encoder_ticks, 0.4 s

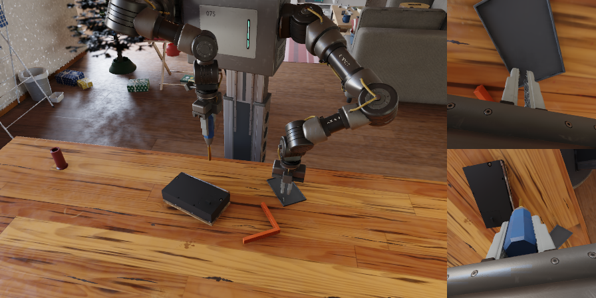R joints 104 -7 -107 110 -68 7 122, 385 30 276, 0 0 -100, -99 11 0, 34. L joints 63 49 -108 115 -61 -31 157, 344 313 43, 0 0 -100, -10 99 0, 11. Torso joints 834. Base. Camera 1188 427 892, -72 -31 -62, -38 92 -2
3237,1969,835,3300,1274,2131,3441,34,2770,2604,821,3360,1353,1693,3833,11,834,0,0,2048

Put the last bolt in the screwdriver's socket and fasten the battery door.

3230,1952,850,3288,1261,2131,3545,0,2770,2605,821,3362,1354,1692,3833,11,834,0,0,2048
